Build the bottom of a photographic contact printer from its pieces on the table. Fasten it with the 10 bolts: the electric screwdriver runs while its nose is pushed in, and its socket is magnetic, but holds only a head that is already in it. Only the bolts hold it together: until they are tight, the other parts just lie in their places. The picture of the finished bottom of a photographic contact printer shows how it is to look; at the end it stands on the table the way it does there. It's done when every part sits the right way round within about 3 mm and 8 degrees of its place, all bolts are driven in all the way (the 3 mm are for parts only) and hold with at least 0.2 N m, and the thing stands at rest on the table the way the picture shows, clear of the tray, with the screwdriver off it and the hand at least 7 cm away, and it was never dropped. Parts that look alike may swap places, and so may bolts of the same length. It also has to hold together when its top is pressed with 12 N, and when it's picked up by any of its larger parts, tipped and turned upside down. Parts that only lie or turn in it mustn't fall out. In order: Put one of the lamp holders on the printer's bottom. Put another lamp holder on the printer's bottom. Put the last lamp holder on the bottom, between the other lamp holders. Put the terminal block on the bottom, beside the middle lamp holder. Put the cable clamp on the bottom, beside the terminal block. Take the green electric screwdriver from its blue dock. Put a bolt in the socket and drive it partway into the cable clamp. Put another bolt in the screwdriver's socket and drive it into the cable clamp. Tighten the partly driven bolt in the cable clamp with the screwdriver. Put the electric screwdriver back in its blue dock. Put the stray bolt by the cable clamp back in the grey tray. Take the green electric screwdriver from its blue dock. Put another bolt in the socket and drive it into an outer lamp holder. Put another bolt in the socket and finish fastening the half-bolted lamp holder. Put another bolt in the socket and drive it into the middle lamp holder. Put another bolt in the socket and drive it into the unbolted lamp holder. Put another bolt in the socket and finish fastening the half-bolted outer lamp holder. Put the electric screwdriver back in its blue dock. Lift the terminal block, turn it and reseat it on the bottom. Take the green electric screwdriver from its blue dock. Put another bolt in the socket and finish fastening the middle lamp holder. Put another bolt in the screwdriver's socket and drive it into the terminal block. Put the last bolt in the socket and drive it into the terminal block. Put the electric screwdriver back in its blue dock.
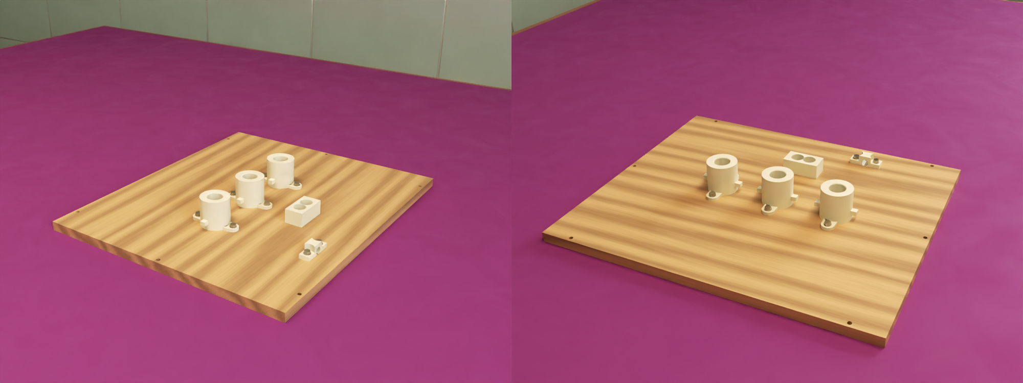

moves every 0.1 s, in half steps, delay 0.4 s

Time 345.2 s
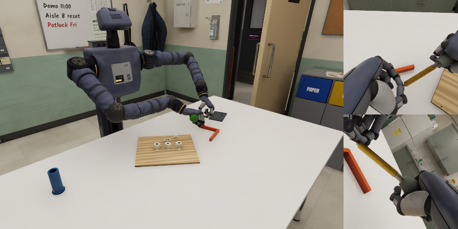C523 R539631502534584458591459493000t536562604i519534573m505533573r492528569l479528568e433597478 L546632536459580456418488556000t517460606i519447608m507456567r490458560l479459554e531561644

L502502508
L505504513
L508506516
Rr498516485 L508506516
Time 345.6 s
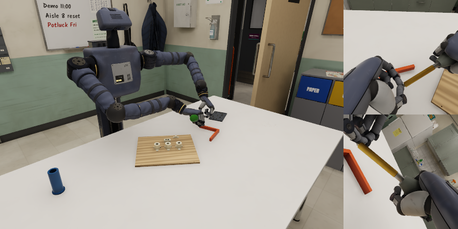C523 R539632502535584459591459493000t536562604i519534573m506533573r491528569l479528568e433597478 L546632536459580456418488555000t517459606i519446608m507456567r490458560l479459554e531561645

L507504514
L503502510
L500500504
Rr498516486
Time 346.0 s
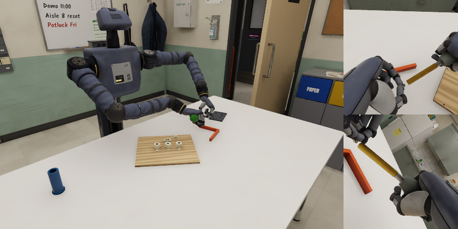C523 R539632503534584458591459493000t536562604i519534573m506533573r491528569l479528568e433597478 L547633538459580456418488556000t518460606i519447608m507456567r490458560l479459554e530561646

hold
hold
hold
R492486502498506496500
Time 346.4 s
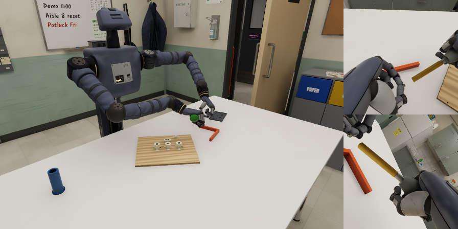C523 R539632502534584458591459493000t536562604i519534573m506533573r491528569l479528568e434597478 L548634541459580456418488556000t518460606i519447608m507456567r490458560l479459554e529560647

R476458501492516488500e503498496
R470446502488520486500
R479464499494514492500
hold
R498498501 L499498498
Rr499516486 L496498493
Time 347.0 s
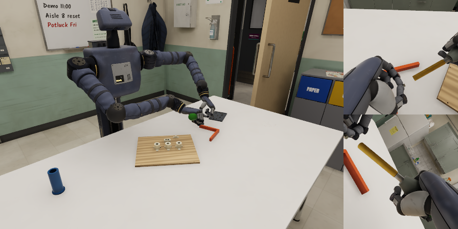C523 R537628502535582454589455489000t536562604i519534573m506533573r491528569l479528568e433597478 L549634541459580456418488556000t518460606i519447608m507456567r490458560l479459554e529561647

L494496488
L493494486499500498500
Rm499511482 L493492486
L491494487
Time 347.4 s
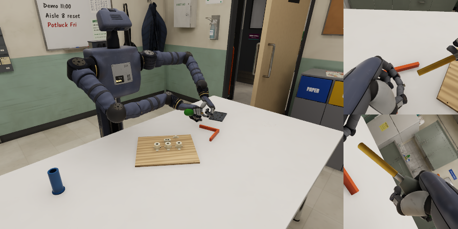C523 R535624502536579450586452485000t536562604i519534573m506533573r491528569l479528568e434597478 L548633540459580456418488555000t518460606i519447608m507456567r490458560l479459554e529561647

L494494489
R500496500500500500500r498516486 L496496493
hold
hold
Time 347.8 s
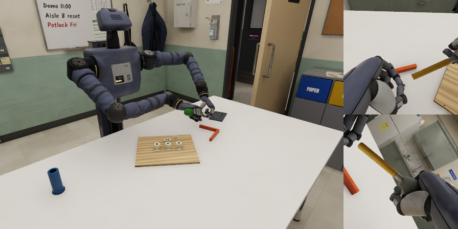C523 R535624502535579450586452485000t536562604i519534573m506533573r492528569l479528568e434597478 L547632538460580455418489556000t518460606i519447608m507456567r490458560l479459554e530561646

R498498501
Rr497515485 Lt501497499
hold
hold
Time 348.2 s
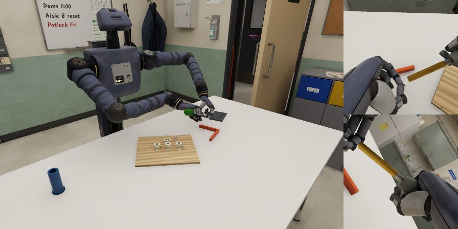C523 R535624502536579450586451485000t536562604i519534573m505533573r492528569l479528568e434597478 L547632536460580455418489556000t518460606i519447608m507456567r490458560l479459554e531562645

Rr498516486
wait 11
Rr499516486
hold
Ri501510485
hold
Rm500511482
Rr498516486
hold
hold
hold
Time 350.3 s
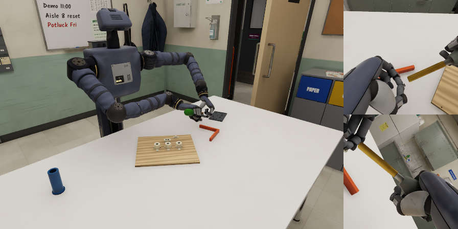C523 R535624502536579450586451485000t536562604i519534573m506533573r491528569l479528568e434597478 L547632536459580455418489556000t518459606i519446608m507456567r490458560l479459554e531562645

hold
hold
Ri501510484
Rr497516486
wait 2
R502508499503496501500
R506520495509492500500
R511534490512488498500
R514542488514484497500
R511534494512486498500r498516485
R509520500509492500500
R506506508
R504500507
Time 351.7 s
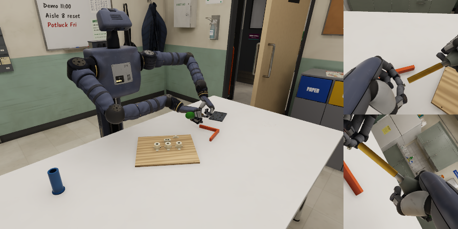C523 R537628501539581456587452487000t536562604i519534573m506533573r491528569l479528568e432599477 L547632536460580455418489556000t518459606i519446608m507456567r490458560l479459554e531562645

R500498504502500499500
hold
R497496499500500500500
Rr499516486
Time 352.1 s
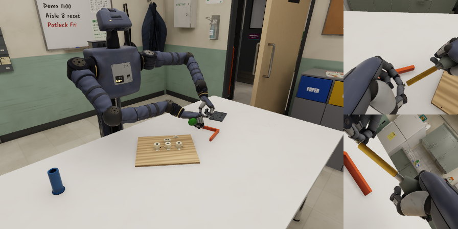C523 R539634501542583463587452490000t536562604i519534573m506533573r491528569l479528568e430600476 L547632536460580455418489556000t518459606i519446608m507456567r490458560l479459554e531562645

hold
hold
R500498500
Rm499511482r498516486e504492495
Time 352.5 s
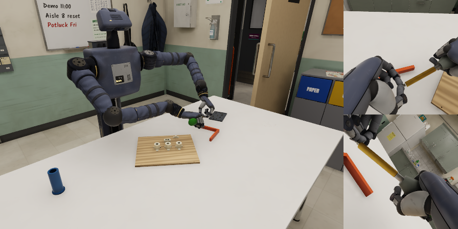C523 R539634502543583464587451490000t536562604i519534573m506533573r491528569l479528568e430601477 L547632536460580455418489556000t518459606i519446608m507456567r490458560l479459554e531562645

Le501494497
hold
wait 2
Ri502510484
hold
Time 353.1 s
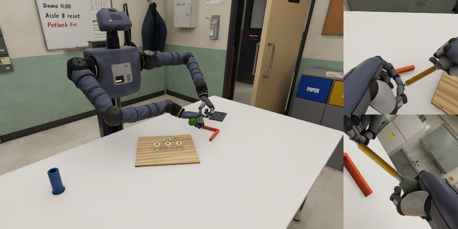C523 R539634502543583464587451490000t536562604i519534573m505533573r492528569l479528568e430599476 L547632536459580455418489556000t518459606i519446608m507456567r490458560l479459554e531561645

hold
R498496501r497516486
Rl499511476
R500496500i501510484 Lt501497498
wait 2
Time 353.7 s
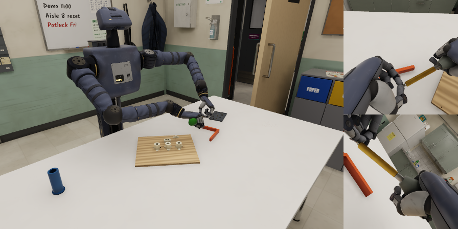C523 R539634502543583464587451490000t536562604i520534573m505533573r491528569l479528568e430599477 L547632536459580455418489556000t518459606i519446608m507456567r490458560l479459554e531561644

hold
Rr498516485l500511476
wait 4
Rr499516486
hold
Rm500511482
hold
hold
hold
Rr498516486
hold
R497496499
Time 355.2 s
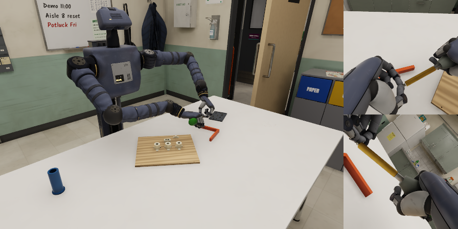C523 R539634502543583464587451490000t536562604i519534573m506533573r492528569l479528568e430599477 L547632536459580455418489556000t518459606i519446608m507456567r490458560l479459554e531561644

hold
hold
hold
hold
Rr497516486
Lt500497498
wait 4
Rr498516485
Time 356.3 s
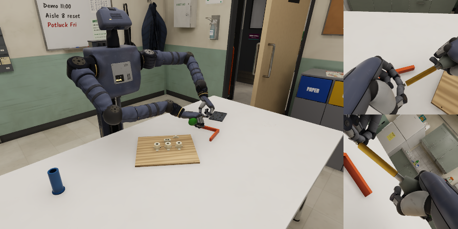C523 R539634501543583464587451490000t536562604i519534573m506533573r491528569l479528568e430599476 L547632536459580455418489556000t518459606i519446608m507456567r490458560l479459554e531561644

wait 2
Rl500511476
Rr498516486
hold
R499498503
R501500506
R502500508
R501498506
R500498504
Rr499516486
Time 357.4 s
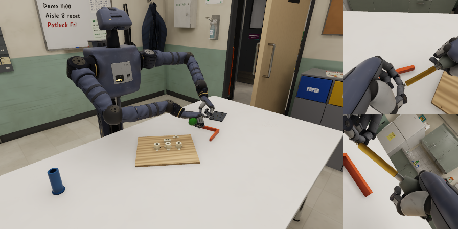C523 R539634502543583464587451490000t536562604i519534573m506533573r491528569l479528568e430599476 L547632536460580455418489556000t518459606i519446608m507456567r490458560l479459554e531561644

L498500501
L499500503
L502502508
R498496501 L506502512
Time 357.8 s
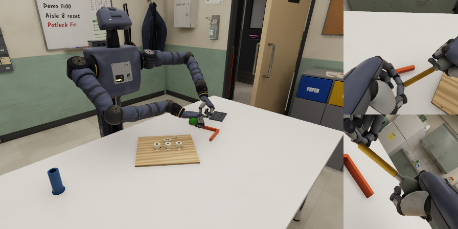C523 R540634503543583464587451490000t536562604i519534573m506533573r491528569l479528568e431599477 L547632536460580455417489555000t518459606i519446608m507456567r490458560l479459554e531561645

Rr498516486 L508504516
L507506519
L507506517t500499499
Rm499511482 L504502512i500502499
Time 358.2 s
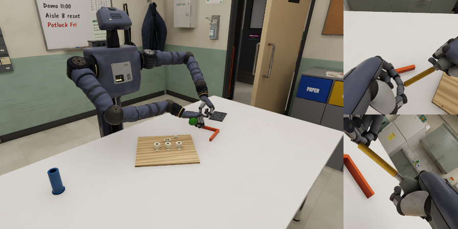C523 R540634503543583464587451490000t536562604i519534573m506533573r492528569l479528568e431599478 L547632537459580455418489556000t518459606i519446608m507456567r490458560l479459554e531561645

hold
R500500500500500500500 L498498496
Rr497516486
R498498501
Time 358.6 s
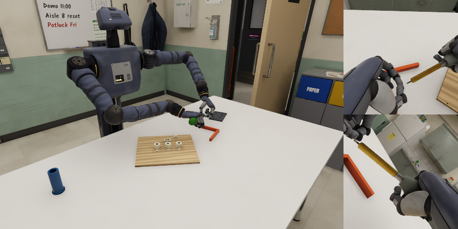C523 R540634503543583464587451490000t536562604i519534573m506533573r492528569l479528568e431599478 L549633541460580455418489555000t518459605i519447607m507456567r490458560l479459554e529560647

hold
hold
hold
hold
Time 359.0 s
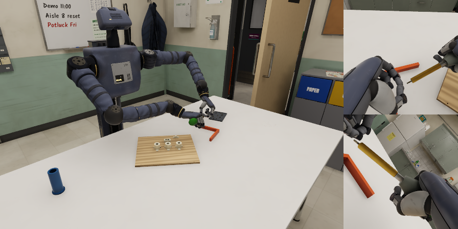C523 R540635503543583464586451490000t536562604i519534573m505533573r491528569l479528568e431600478 L549633540459580455418489556000t518459605i519447607m507456567r490458560l479459554e529560647

Rr498516485 L498500501
hold
hold
hold
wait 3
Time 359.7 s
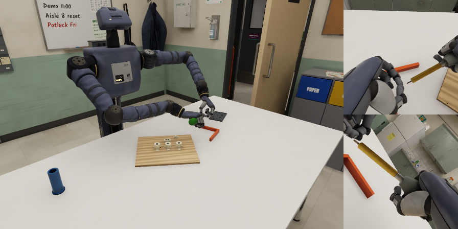C523 R540634503543583464586451490000t536562604i519534573m505533573r491528569l479528568e430599478 L549633540459580455418489556000t518459605i519447607m507456567r490458560l479459554e529560647

Rr499516486
hold
hold
hold
Rr498516486
hold
Rm500512482
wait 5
Ri502509483
hold
Rr497516486
hold
hold
hold
hold
Ri501510484
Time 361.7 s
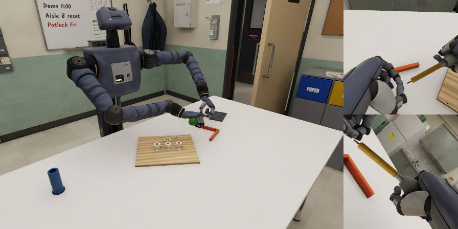C523 R540634503543583464586451490000t536561604i520534573m506533573r491528569l479528568e430599478 L549633540459580455418489556000t518459605i519447607m507456567r490458560l479459554e529560647

Rr498516486
hold
hold
Rl499511476
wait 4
R497496499
R492492493496500502500r499516486l500511476
R485486483490498503500 Lt500499500
R472478476480494506500 L497502504t500500501i500500499m500500502r500501502l500501501
R461470473469492509500 L492504502501502497500t500504501i500496500m499499504r500500502l500500503
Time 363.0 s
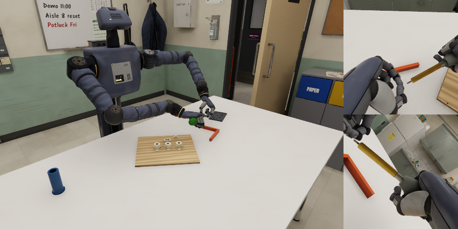C523 R540634503543583464586451490000t536562604i519534573m506533573r491528569l479528568e430599478 L549633540459580455418489556000t518459605i519447607m507456567r490458560l479459554e529560647

R453460475455490512500e490456455 L478512498503508492500t500506501i499494501m499500504r500500502
R447452480443486516500 L461520486505514488500t500506501i499494501r500500502l500500503
R444450488438484519500r498516485 L441530472508518485500t500504500m500500502r500500502
R444452497438486519500m499511482 L427532464508520480500m500500502r500500502
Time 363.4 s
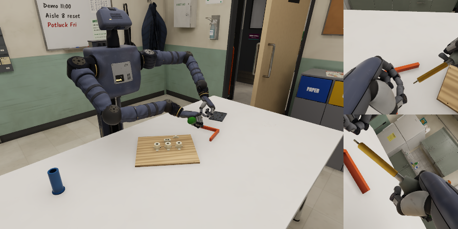C523 R537632500542580458587452495000t536562604i519534573m506533573r492528569l479528568e429598474 L549633541459580455418489556000t518459606i519447607m507456567r490459560l479460554e529560647

R446458508438486519500e511444483 L425532460508522480500m500500502r500500502l500501501
R447462516436486520500 L436528463507520483500m500500502
R449468524436486520500 L454522472504514487500m500500502r500501502
R453478527439486518500r497516486 L471516483503508492500
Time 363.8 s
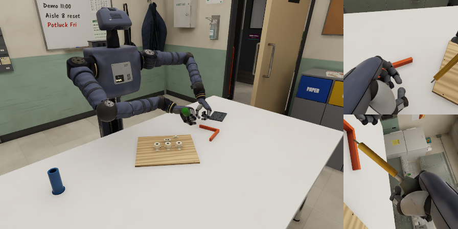C523 R526622494540563434591464521000t536562604i519534573m506533573r492528569l479528568e427588465 L541638538462584462422494562002t518465607i518441608m506456571r490459563l479460558e531562644

R459490526449488515500e522470509 L486508494
R469502523461490511500
R481514516473494509500
R490522507485498506500e502522508
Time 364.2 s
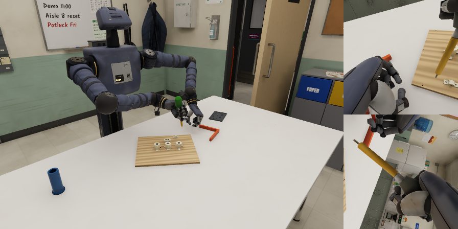C523 R515613496543533416590491542000t536562604i519534573m505533573r492528568l479528568e429578463 L528644531469590471431500572003t518466606i518440608m506457574r490459565l478461559e534569637

R497524504r498516486
R500524500e490530503
R503514501
R500510500
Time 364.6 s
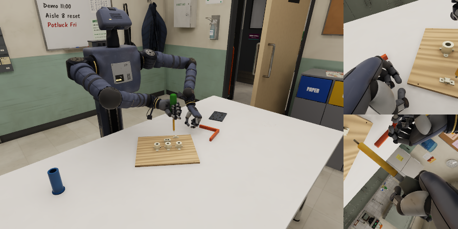C523 R508613501548509413587513548000t536562604i519534573m505533573r491528569l479528568e433574465 L526645530469591471432500573003t518466606i518440608m506457574r490460566l478461559e534570636

hold
hold
hold
hold
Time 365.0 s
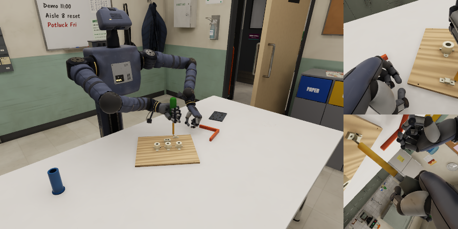C523 R508617501548507412586515548000t536562604i519534573m505533573r491528569l479528568e432580466 L526645530469591471432500573003t518466606i518440608m506457574r490460566l478461559e534570636

hold
Rm500512482
hold
hold
